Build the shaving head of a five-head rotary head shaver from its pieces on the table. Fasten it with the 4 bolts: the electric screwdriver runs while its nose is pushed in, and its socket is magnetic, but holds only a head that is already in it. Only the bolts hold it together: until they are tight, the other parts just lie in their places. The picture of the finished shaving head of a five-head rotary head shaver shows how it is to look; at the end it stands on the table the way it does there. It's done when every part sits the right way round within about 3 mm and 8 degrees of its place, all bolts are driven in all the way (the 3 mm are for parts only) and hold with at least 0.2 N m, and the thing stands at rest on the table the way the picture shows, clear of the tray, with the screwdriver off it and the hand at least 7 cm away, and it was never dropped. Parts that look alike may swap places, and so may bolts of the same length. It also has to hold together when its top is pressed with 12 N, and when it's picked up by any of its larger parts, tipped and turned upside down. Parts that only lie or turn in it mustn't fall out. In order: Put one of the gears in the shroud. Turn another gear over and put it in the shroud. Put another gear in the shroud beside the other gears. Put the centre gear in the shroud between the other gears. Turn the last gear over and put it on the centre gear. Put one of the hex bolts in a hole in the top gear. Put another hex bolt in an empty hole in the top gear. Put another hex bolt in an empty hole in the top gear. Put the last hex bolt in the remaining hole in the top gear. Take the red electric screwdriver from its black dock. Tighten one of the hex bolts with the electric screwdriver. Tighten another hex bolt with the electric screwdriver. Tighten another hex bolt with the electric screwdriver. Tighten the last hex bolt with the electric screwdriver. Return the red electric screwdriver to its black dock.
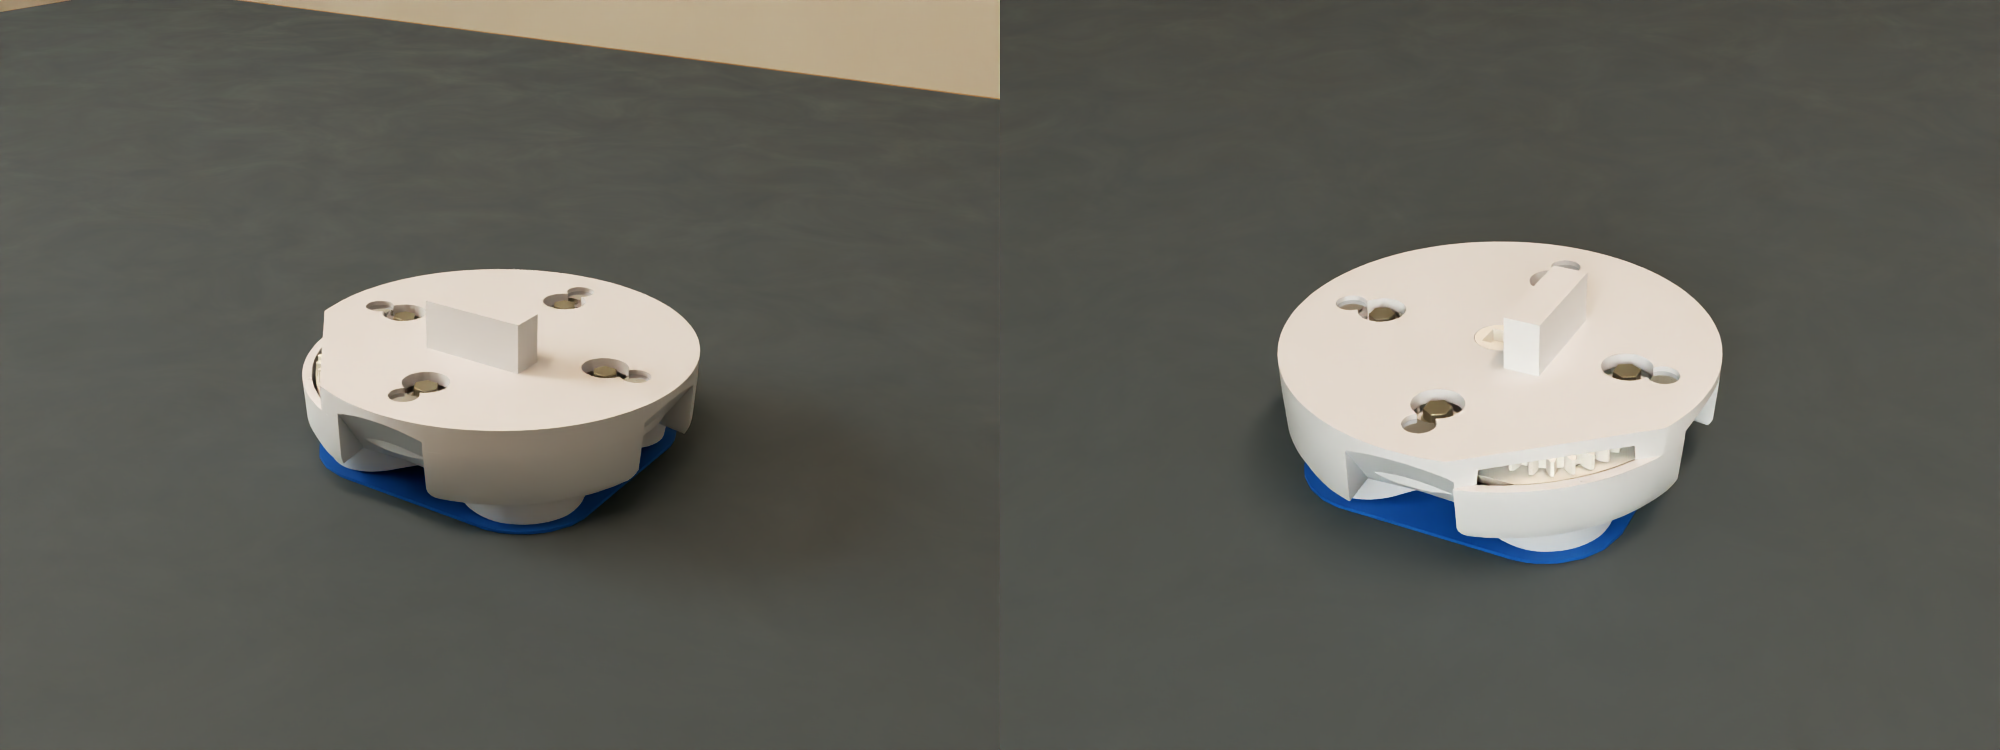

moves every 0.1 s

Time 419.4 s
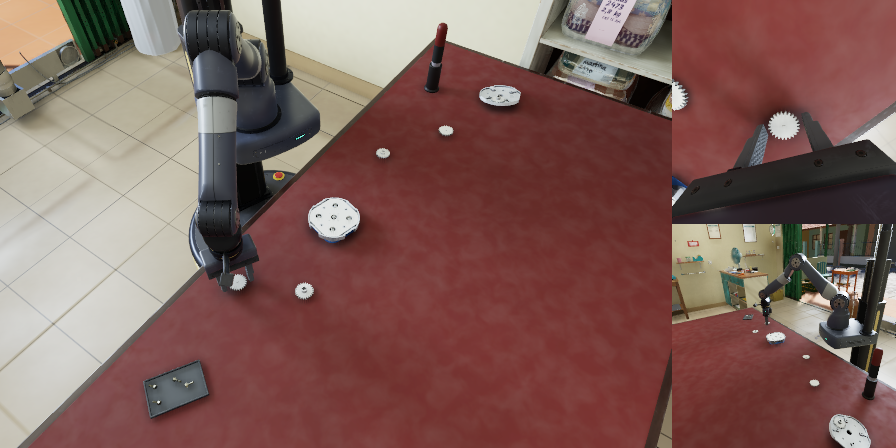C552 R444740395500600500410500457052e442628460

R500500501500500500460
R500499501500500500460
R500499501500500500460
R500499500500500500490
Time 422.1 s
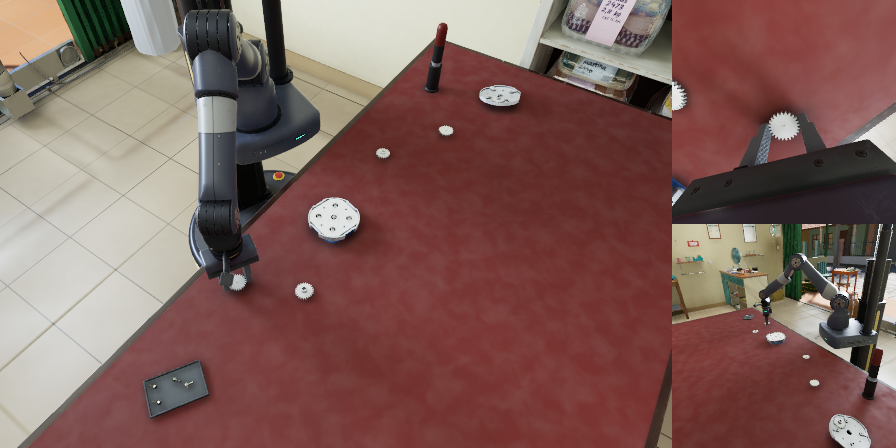C552 R444741395500600500410500457041e442627460

R500492500
R500486501
R501480502
R506477505
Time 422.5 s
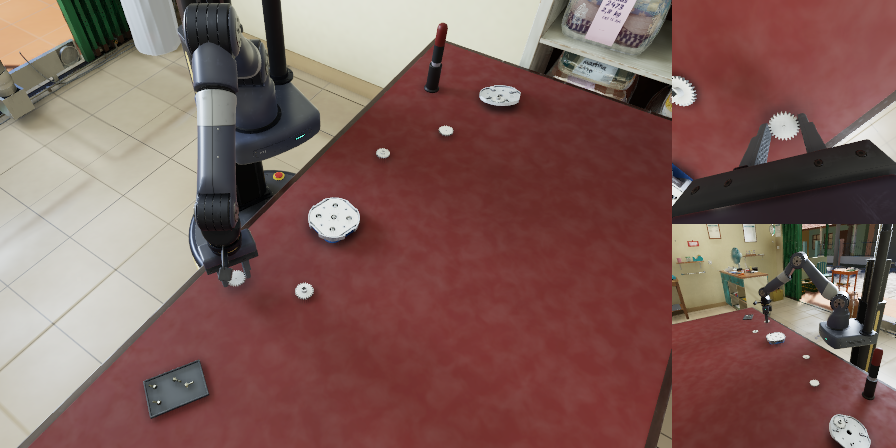C552 R444735396500600500410500457041e442625463

R512478509
R520483515501499500500
R528488519501498499500
R534493523500498499500
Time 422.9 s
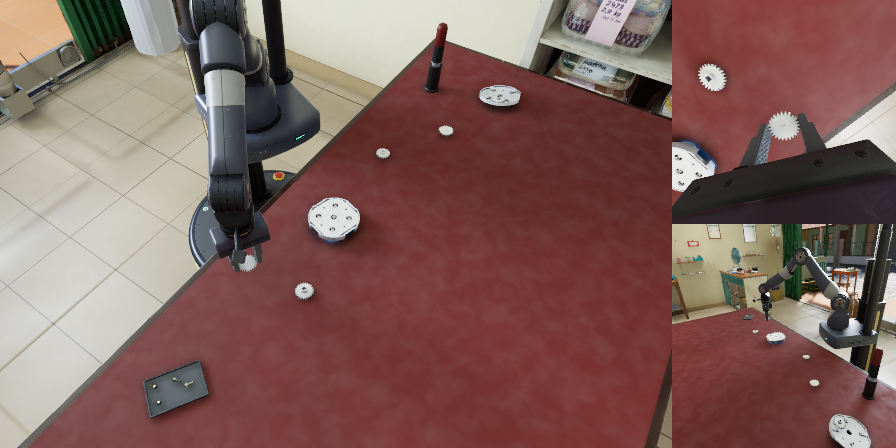C552 R452728401501600500411501455041e446619469

R538496527500498500500
R540497528500498500500
R541496528500497499500
R540496527
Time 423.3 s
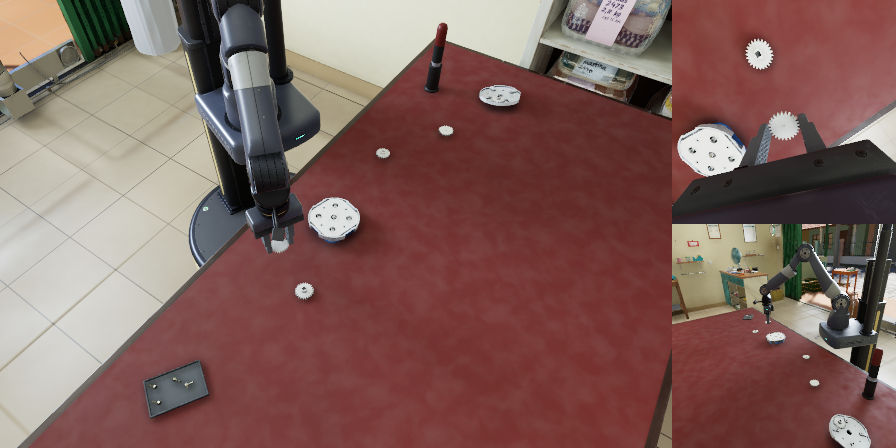C552 R470726413501600500412500452041e454614476

R540497528501498499500
R540497528500497500500
R539497528500498500500
R540497528500498499500
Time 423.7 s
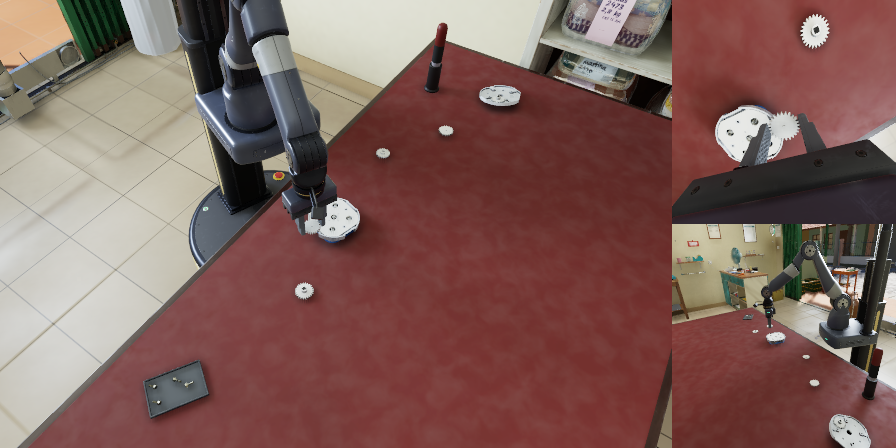C552 R488725425500600500414500449041e461611483

R539498527501498499500
R536499525501498499500
R533501523500498499500
R523506517500498499500
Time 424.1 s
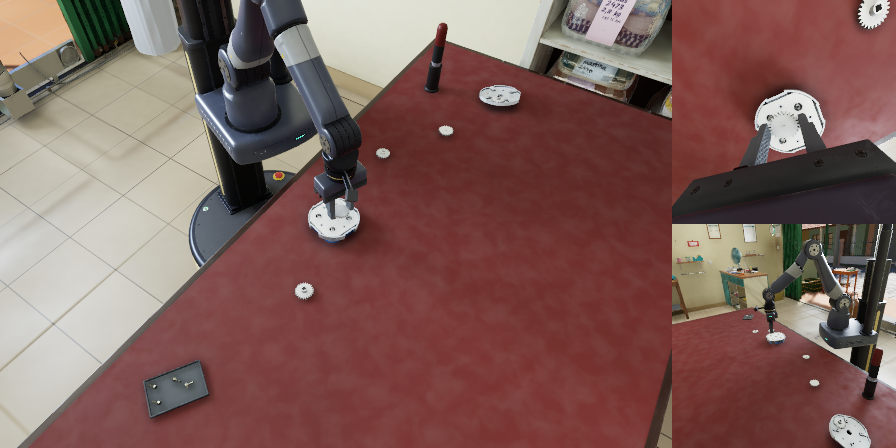C552 R504725436501600500415501447041e468610488

R516511512
R508513507
R503512503500500500500
R500508500
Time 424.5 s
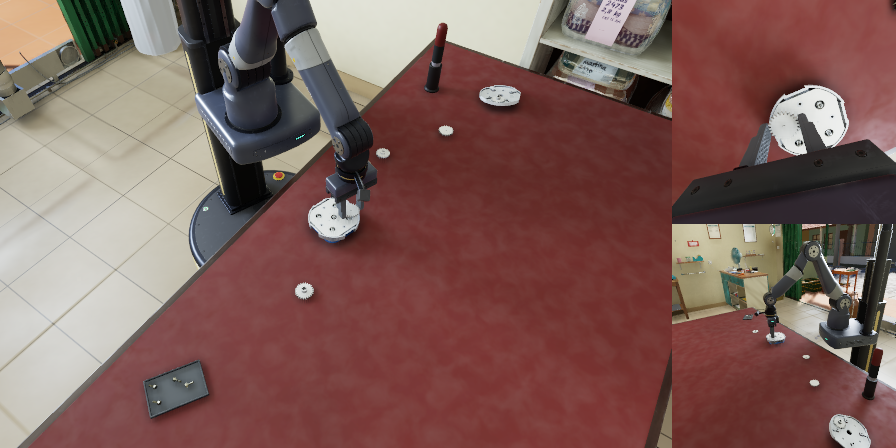C552 R509730439502600500416501446041e472612487

R499505500
R499502500
hold
hold
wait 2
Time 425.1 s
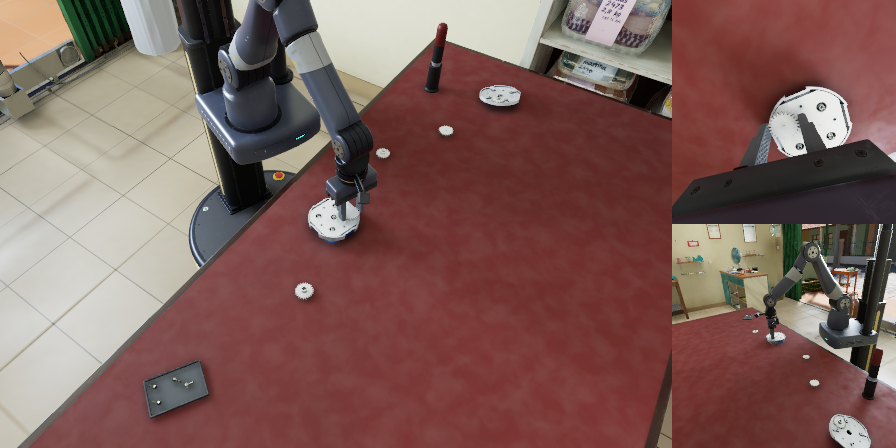C552 R509732439502600500416501446041e472613487

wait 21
R499500501
R498501500
R497502500
R496502500
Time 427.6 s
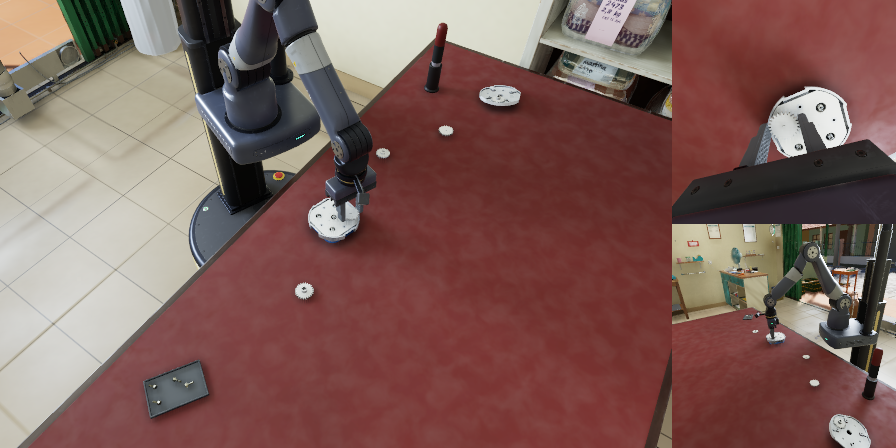C552 R508732439502600500416501446041e472613486

R497503500
R498503500
R499504500
R499504500
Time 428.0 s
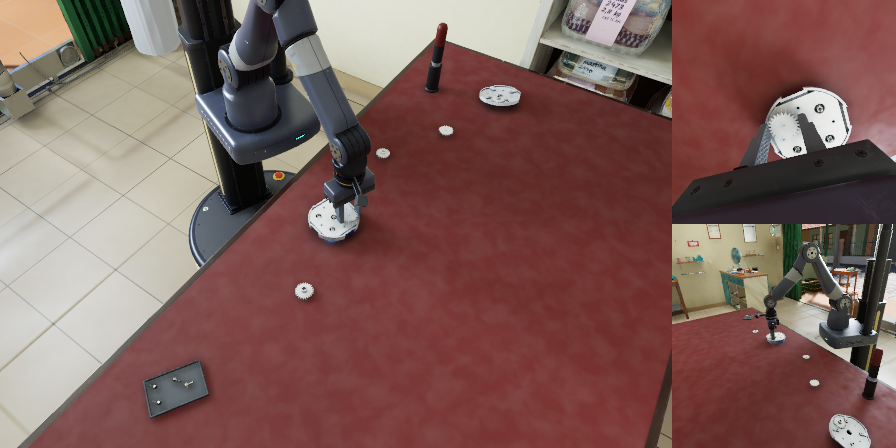C552 R508734439502600500416501446041e473614486

R499504501
R499504501
R499504501
R499499500
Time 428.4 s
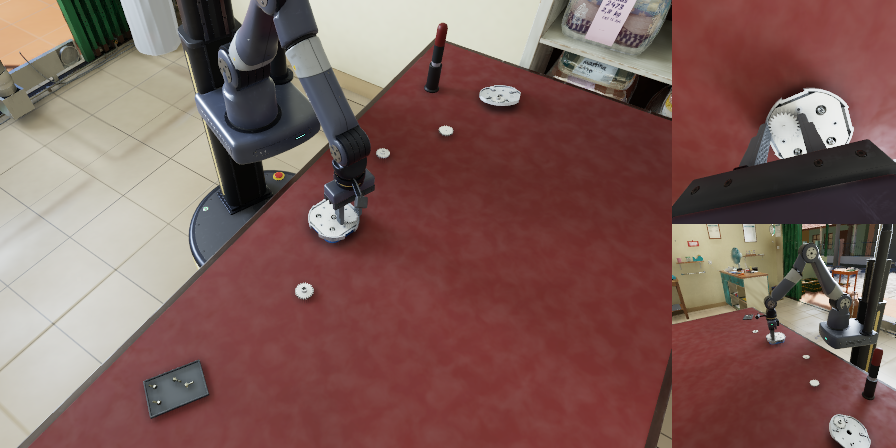C552 R508735439502600500416501446041e473614485

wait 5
R499500500
R499501500
R500501500
R500502501
hold
R499501501
hold
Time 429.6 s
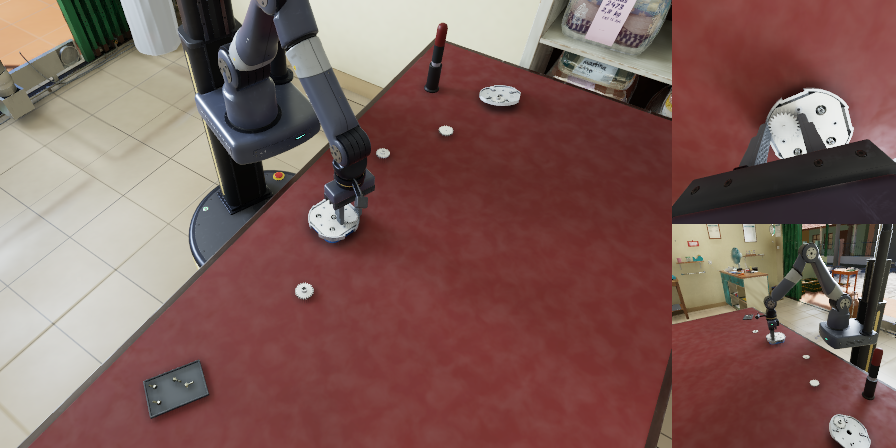C552 R508735439502600500416501446041e473614485

R498501501
R498502501
R498502500
hold
R499501499
R500501500
hold
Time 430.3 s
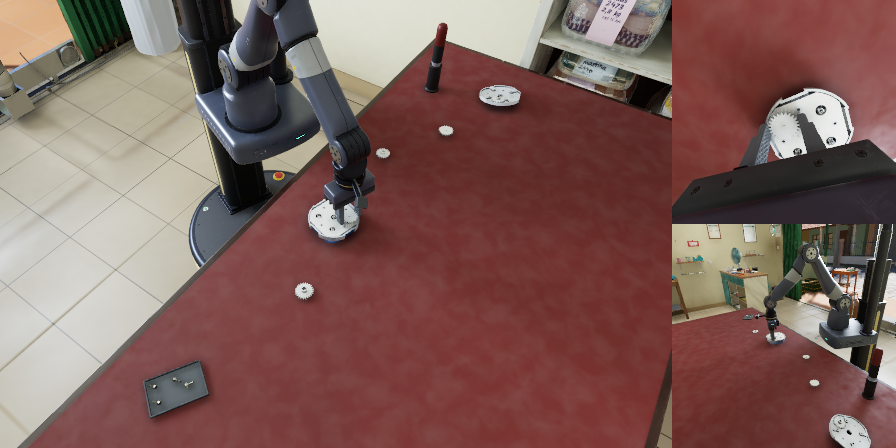C552 R508735439502600501416502446041e473614485

R500502501
R500501502
R499501502
R499501501
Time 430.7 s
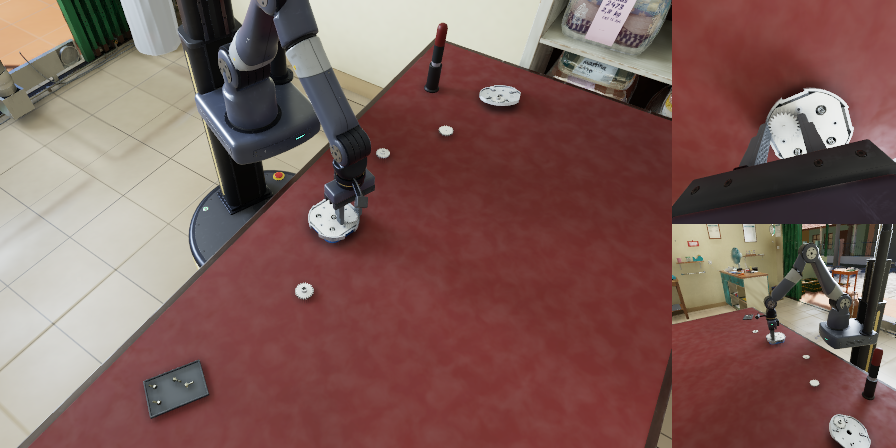C552 R508735439502600500416501446041e473614485

hold
R499502500
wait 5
R500501500
hold
R500501501
hold
R499502502
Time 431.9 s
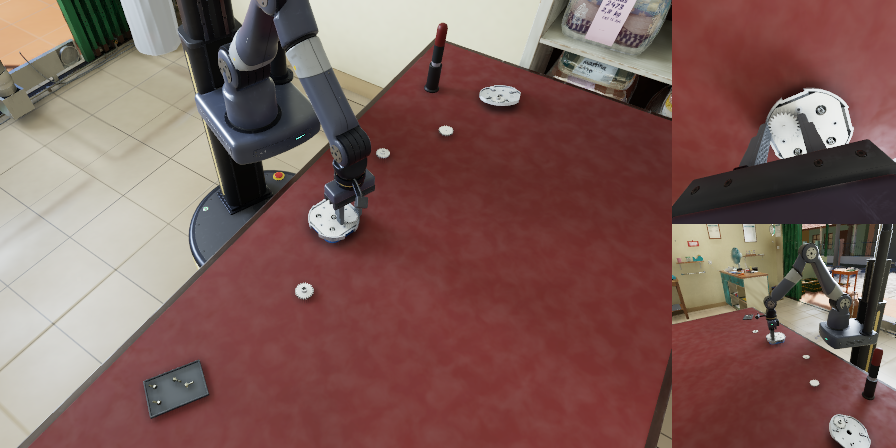C552 R508735439501600500416501446041e473614485

R498502502
R497501501
R498502500
R498502499
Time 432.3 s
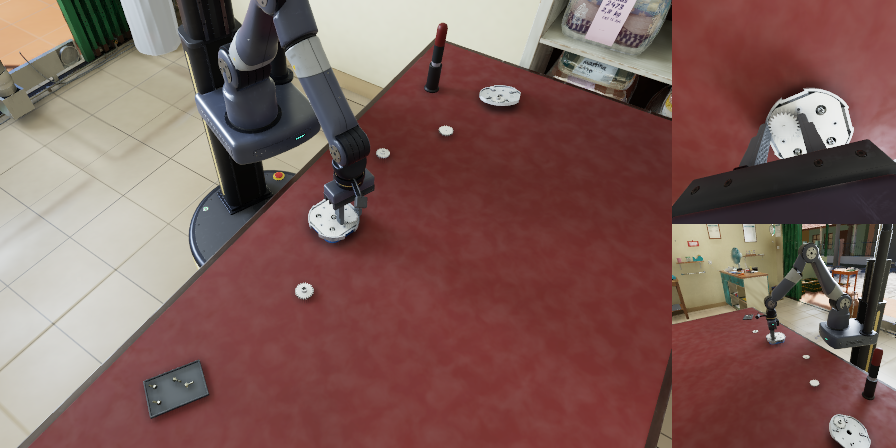C552 R508735439502600500416502446041e473614485

R499501499
R500502499
R501501500
R501501501
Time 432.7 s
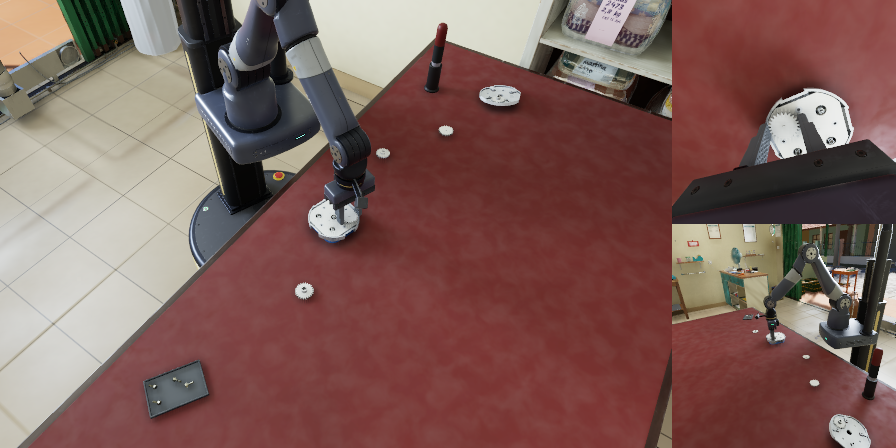C552 R508735439501600501416501446041e473614485

R500502502
R499501503
R499501502
R499501501
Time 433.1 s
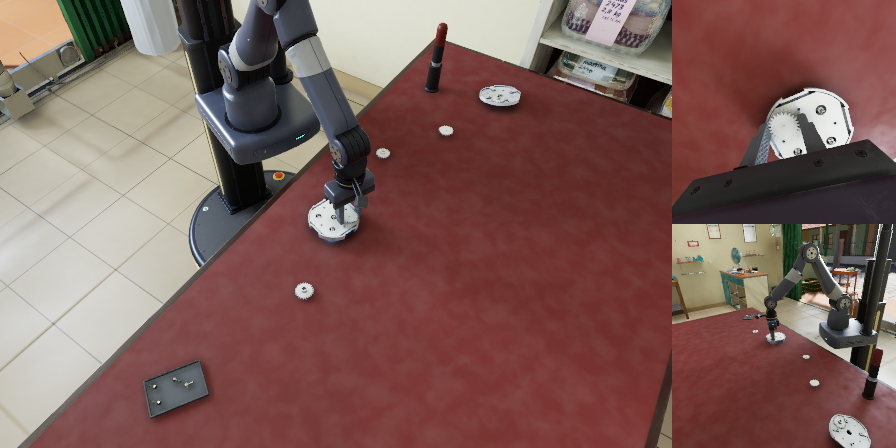C552 R508735439502600500416501446041e473614485

R499502500
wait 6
R499502501
hold
R500502500
hold
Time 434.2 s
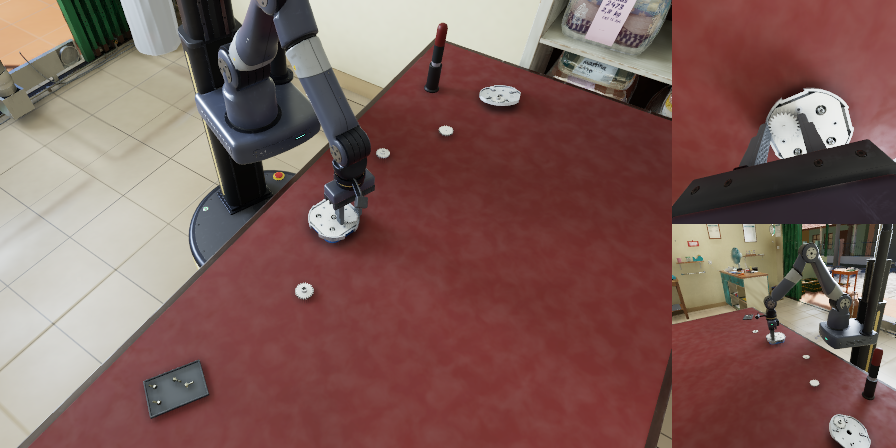C552 R508735439502600500416501446041e473614485

R499502500
R498501500
hold
R498502500
R498502501
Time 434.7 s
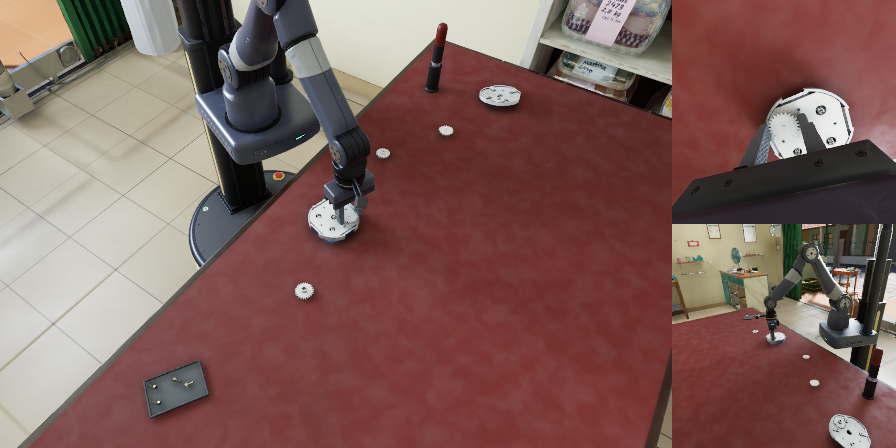C552 R508735439502600500416502446041e473614485

R498502502
R499502502
hold
R500502503
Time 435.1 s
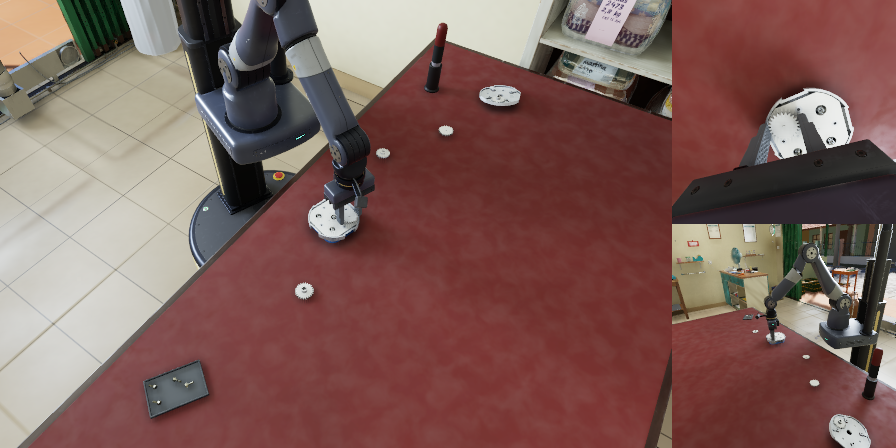C552 R508735439502600500416501446041e473614485

R500502502
R501502501
hold
hold
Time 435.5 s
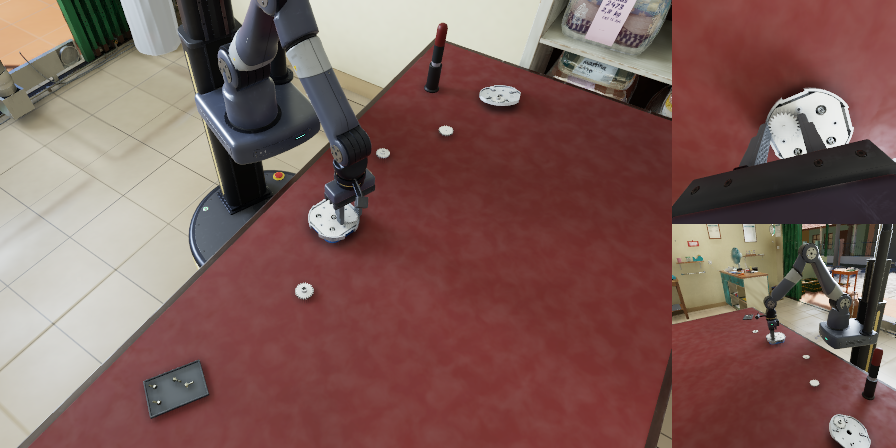C552 R508735439501600500416501446041e473614485

R502502500
R501502499
R501502498
R500501498
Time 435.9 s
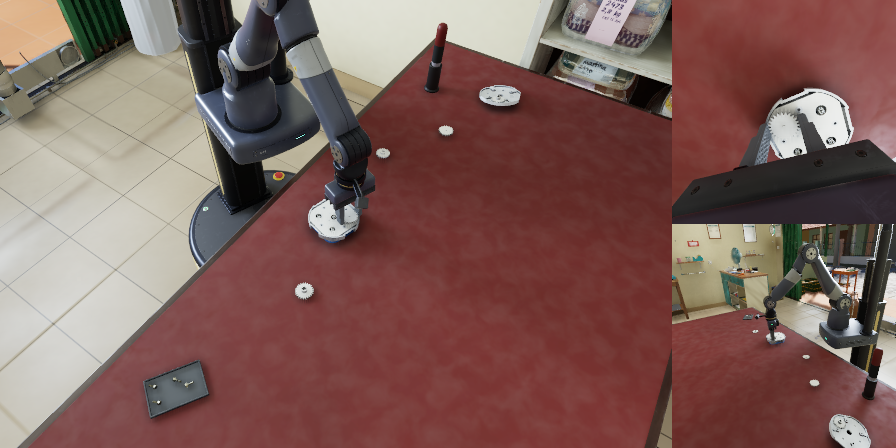C552 R508735439501600501416501446041e473614485

hold
R499501498
R498502498
hold
R497501498
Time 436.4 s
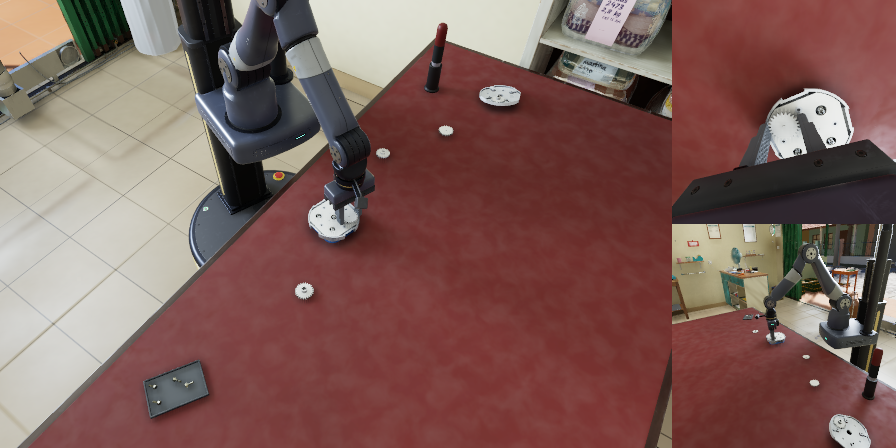C552 R508735439502600501416502446041e473614485

R497501499
R497501500
R497502501
hold
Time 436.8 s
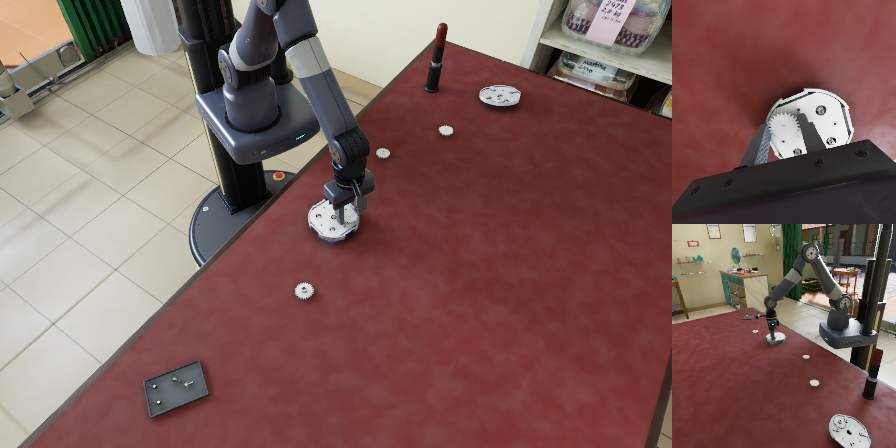C552 R508735439502600500416502446041e473614485

R498502502
R499502502
R500502502
hold
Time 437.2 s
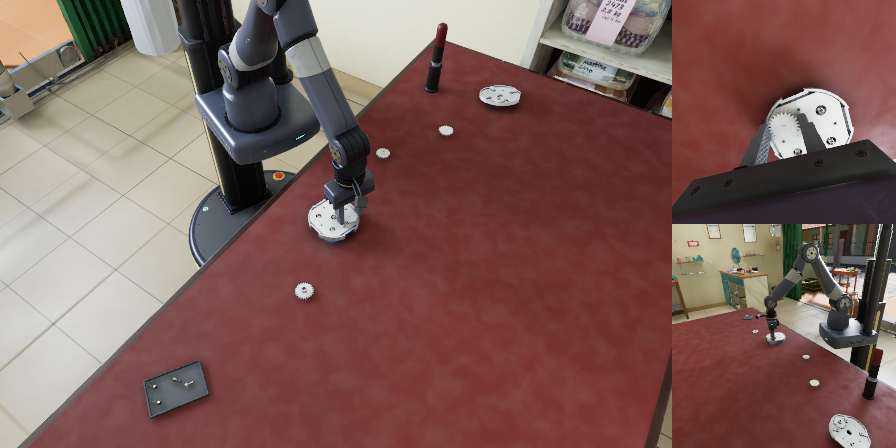C552 R508735439502600500416501446041e473614485

hold
R500502503
hold
R501502503
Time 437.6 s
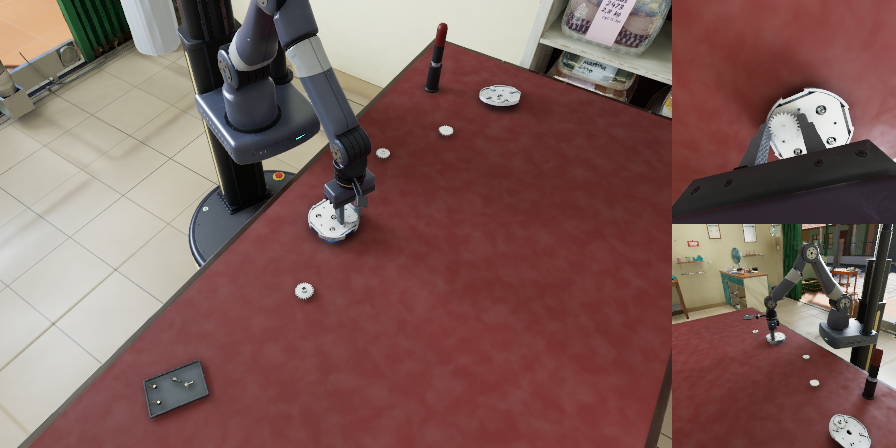C552 R508735439501600499416501446041e473614485

R502502503
R503502503
R500499500500500500500
hold
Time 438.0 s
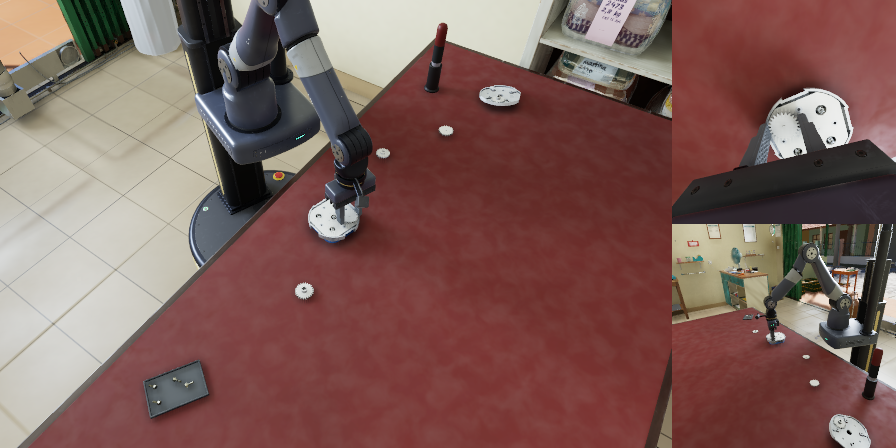C552 R508735439500600499416500446041e473614485

R500500501
R500500501
hold
hold
R500500501
R500501501
R500502501
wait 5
R501502501
R500502500
hold
R499501500
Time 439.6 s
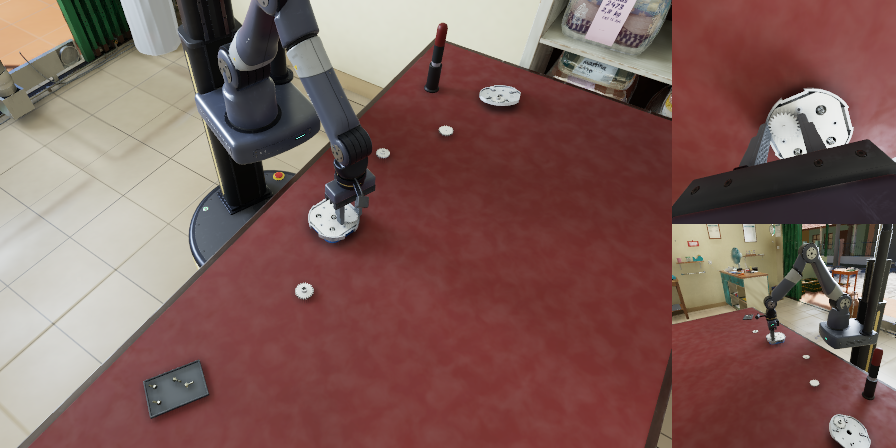C552 R508735439501600500416500446041e473614485

R499501501
R499502501
R499502502
hold
R500502503
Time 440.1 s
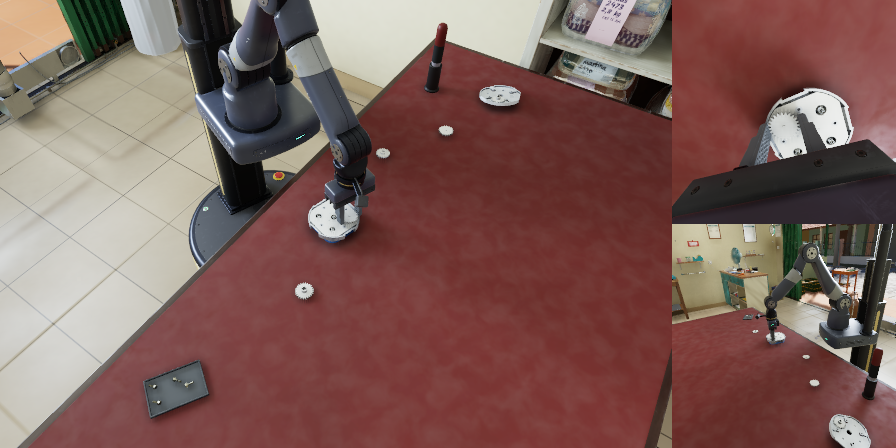C552 R508735439501600499416500446041e473614485

hold
R501502502
R502502502
hold
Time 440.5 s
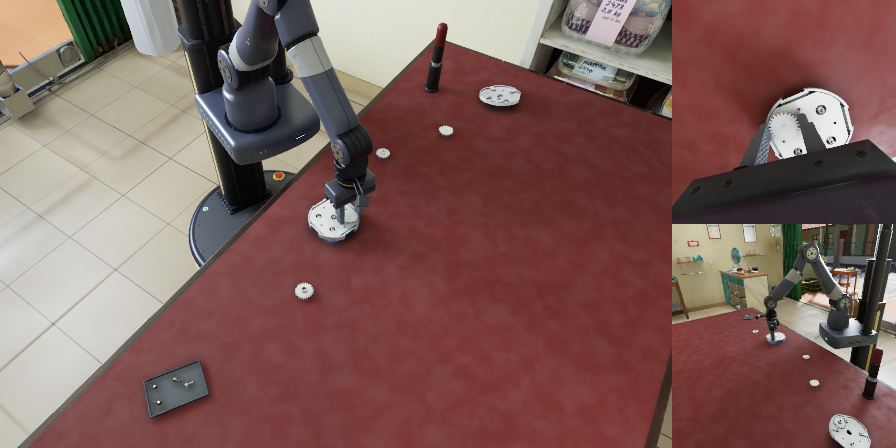C552 R508735439500600499416499446041e474614485

hold
R501502501
R500502500
R499501499
R499502499
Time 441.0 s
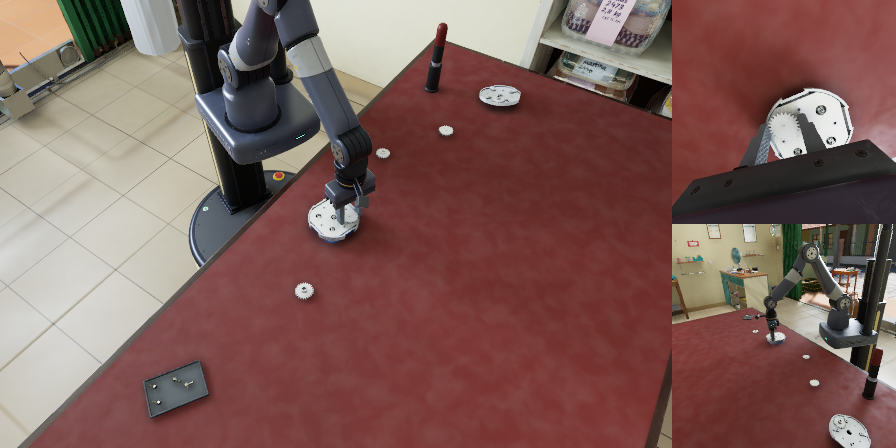C552 R508735439501600500416500445041e473614485

R498502499
hold
R498501500
hold
R498502499
hold
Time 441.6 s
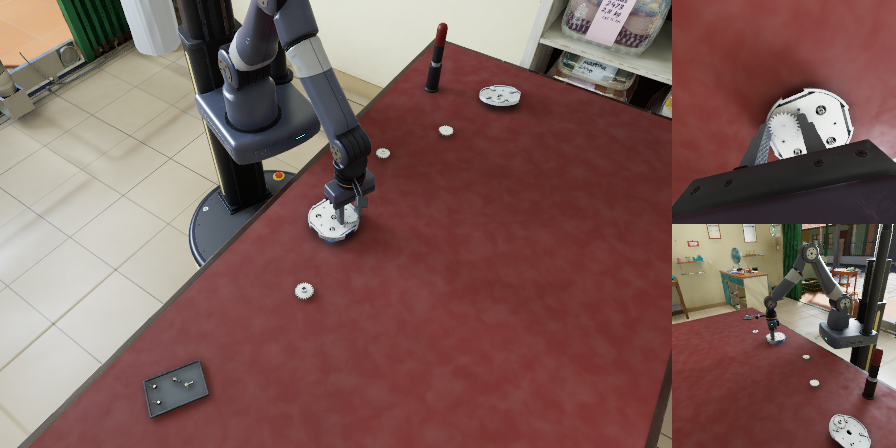C552 R508735439501600500416501446041e473614485

R497502498
R496502498
R495502498
R499500500500500500500
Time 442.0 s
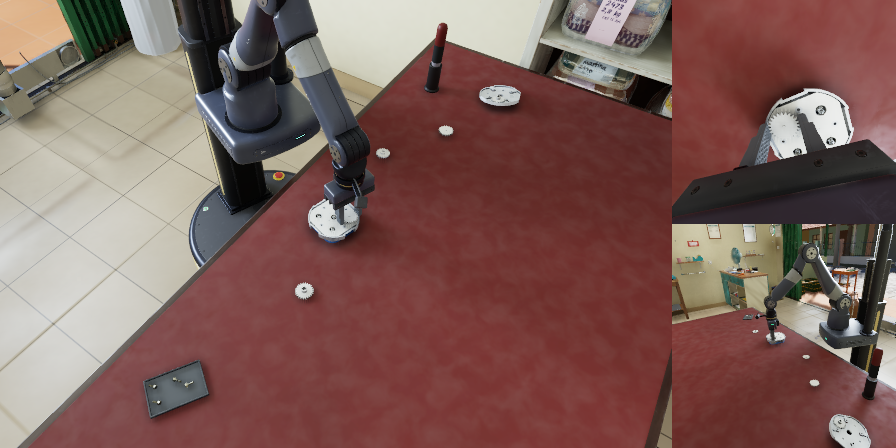C552 R508735439502600500416502445041e473614485

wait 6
R499501500
R499502500
hold
hold
hold
hold
R499501500
R500501499
R499502499
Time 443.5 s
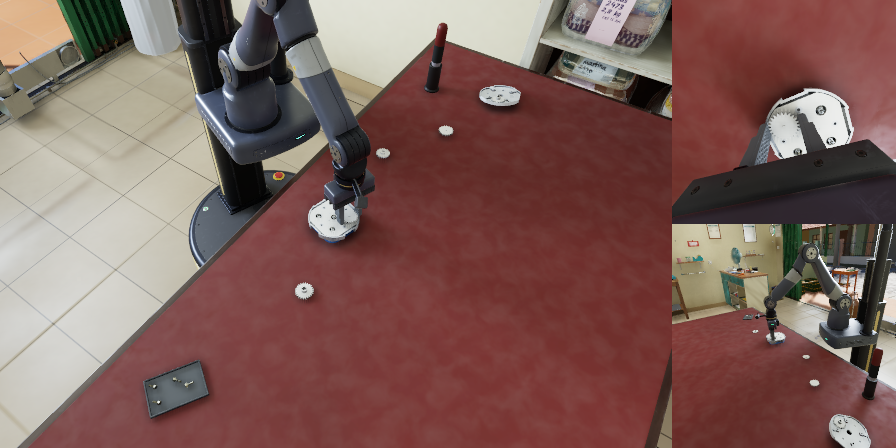C552 R508735439502600500416502446041e473614485

R498502499
hold
R498501500
hold
R498502501
hold
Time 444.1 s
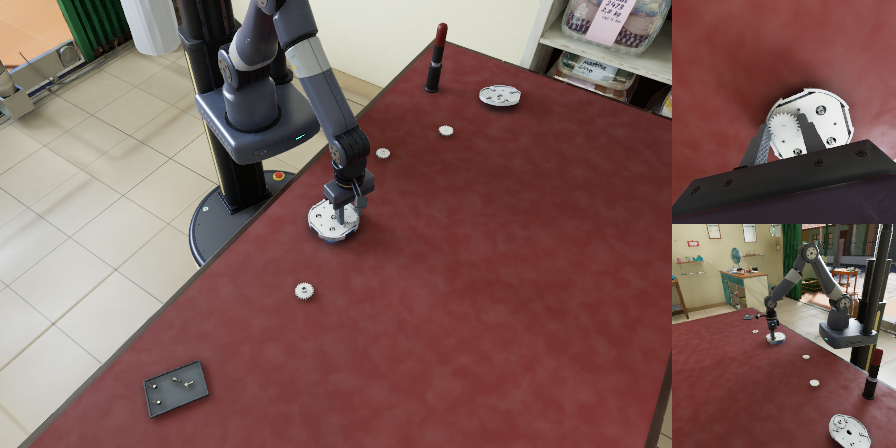C552 R508735439502600500416502446041e473614485

R499502502
hold
R500501501
R500502501
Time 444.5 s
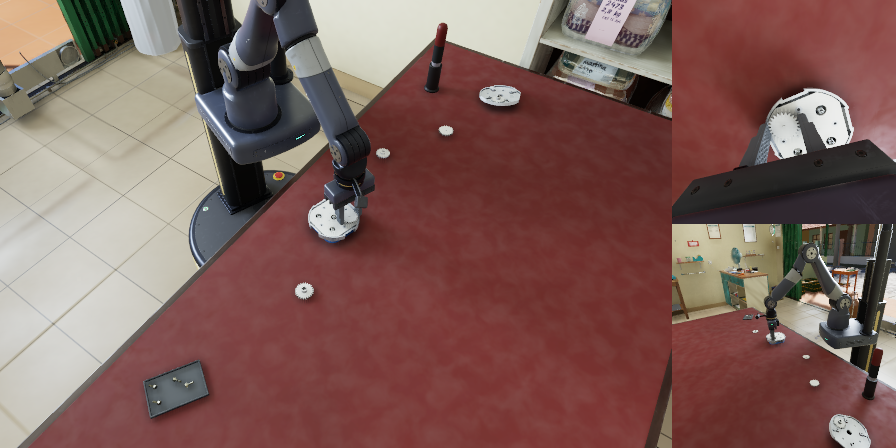C552 R508735439502600500416501446041e473614485

R501502501
R501502500
R501502499
hold
R501501498
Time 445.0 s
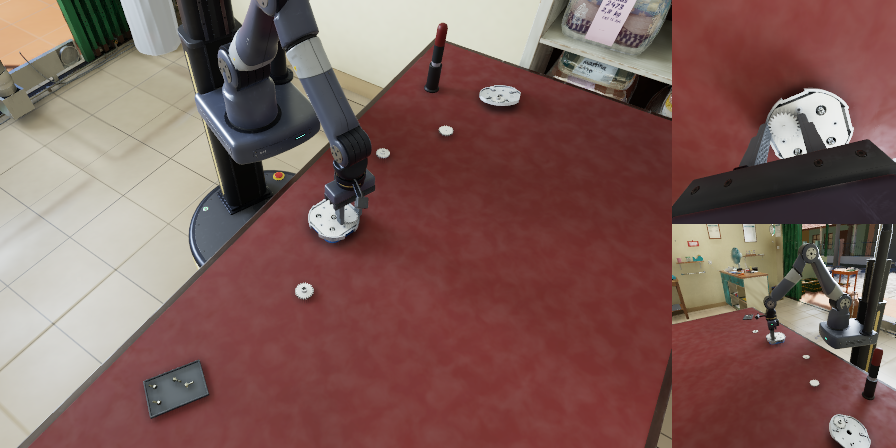C552 R508735439501600501416501446041e473614485

R500501497
hold
R499501497
R498501497
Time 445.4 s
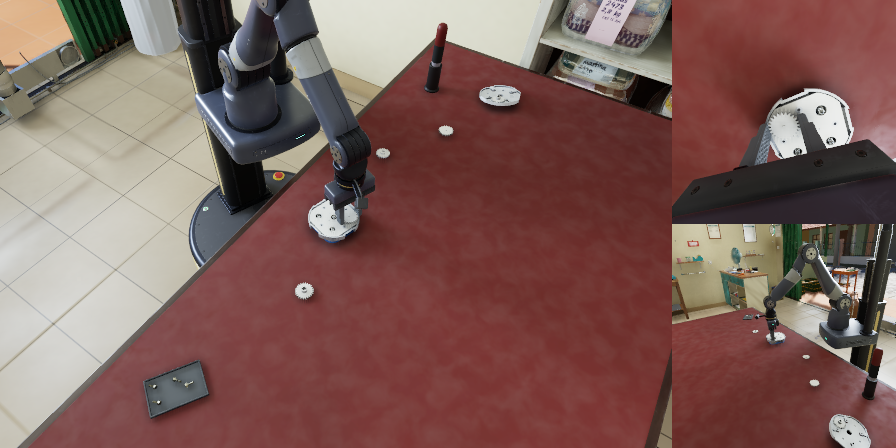C552 R508735439501600501416502445041e473614485

hold
R497502497
R498501498
R498501499
R499501500
